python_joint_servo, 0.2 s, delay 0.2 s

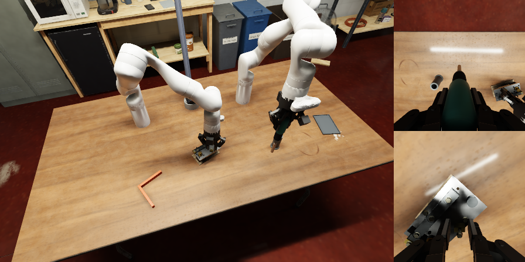R joints 16 49 -47 95 42 56 73, 420 1 84, 0 -1 -100, 49 87 0, 27. L joints -10 35 -42 62 23 90 153, 572 230 333, 1 0 -100, 0 -100 0, 35. Camera 1001 -186 923, -64 13 -76, 26 96 -5
right.servo_j([0.271, 0.850, -0.813, 1.649, 0.734, 0.969, 1.275])
right.gripper.move(0.027)
left.servo_j([-0.170, 0.602, -0.741, 1.086, 0.399, 1.575, 2.671])
left.gripper.move(0.035)

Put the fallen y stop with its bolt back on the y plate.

right.servo_j([0.272, 0.850, -0.813, 1.648, 0.734, 0.970, 1.275])
right.gripper.move(0.000)
left.servo_j([-0.169, 0.602, -0.741, 1.082, 0.399, 1.579, 2.671])
left.gripper.move(0.026)
